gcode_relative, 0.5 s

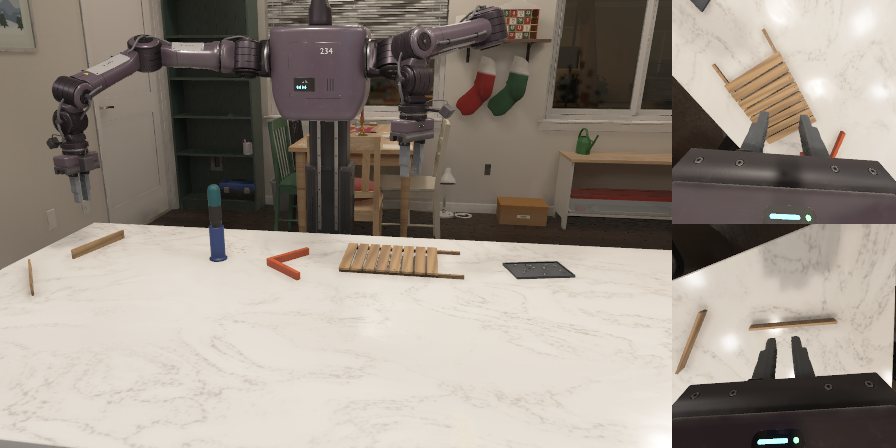R 436 -599 912, 0 0 -100, -98 21 0, 18. L 463 293 1021, 1 0 -100, 82 -57 1, 38. Base. Camera 1710 316 1273, -94 -15 -30, -16 99 0

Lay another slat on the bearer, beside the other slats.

T1 G91 G1 X-23.9 Y-24.2 Z-75.4
